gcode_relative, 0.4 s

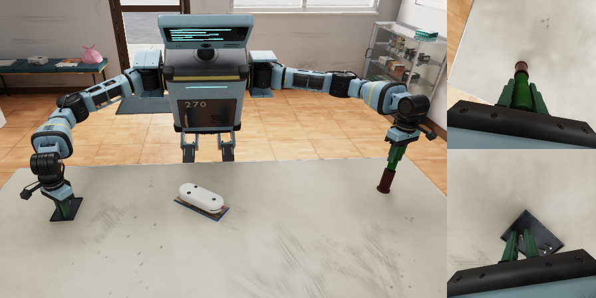R 572 -509 15, 0 0 -100, -55 -83 0, 14. L 495 680 150, 1 0 -100, 34 -94 0, 30. Camera 1402 -4 785, -84 5 -54, 6 100 0

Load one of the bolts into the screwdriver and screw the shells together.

T1 G91 G1 X-7.1 Y4.8 Z6.9 A0.0 B0.0 C0.0 S13.4
T2 G91 G1 X0.0 Y0.0 Z0.0 A0.0 B0.0 C0.0 S0.2
